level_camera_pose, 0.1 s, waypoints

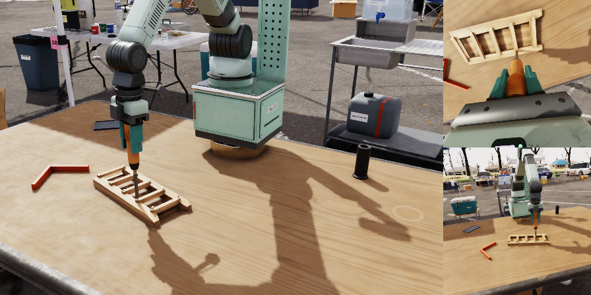R -229 422 979, -3 100 -3, 69 0 -73, 34. Camera 616, 0 40 92, 100 0 0
R443606495497600497569500427034

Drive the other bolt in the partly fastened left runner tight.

R443606495498600497569499427000
